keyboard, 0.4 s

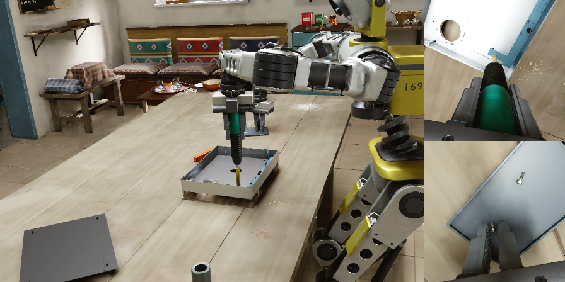R 153 630 1827, 0 100 -1, -81 0 58, 11. L 34 440 1237, 0 100 0, 99 0 -16, 31. Base. Camera 647, -3 34 94, 100 7 0

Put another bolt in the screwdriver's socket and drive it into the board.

L> r2 x31
